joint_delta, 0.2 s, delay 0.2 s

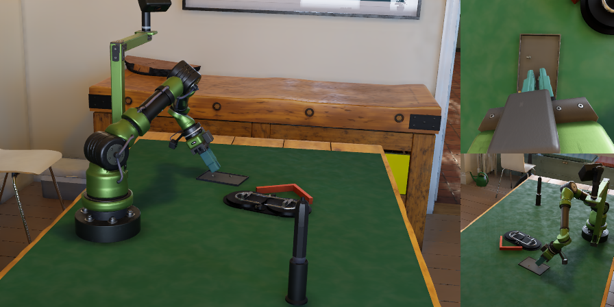R joints -50 56 45 87 -103 87 100, 212 474 799, 56 -3 -83, -5 -100 0, 12. Camera 495 -1532 1449, -11 95 -29, 99 12 3

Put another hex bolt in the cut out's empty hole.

R499505499502497494508500
